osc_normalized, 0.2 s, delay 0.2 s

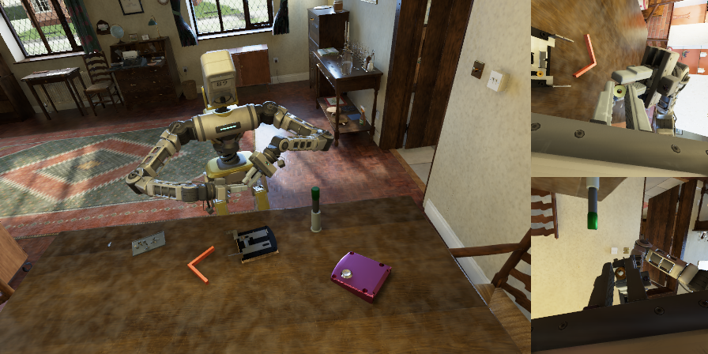R 439 -25 299, -14 95 -27, -94 -22 -27, 16. L 430 -3 310, 35 -82 -46, -12 -52 84, 16. Base. Camera 1386 -146 987, -80 18 -57, 29 95 -11

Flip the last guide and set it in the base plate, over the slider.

[0.000, 0.000, 0.000, 0.000, 0.000, 0.000, 0.43, 0.000, 0.000, 0.000, 0.000, 0.000, 0.000, 1.00, 0.000, 0.000, 0.000]
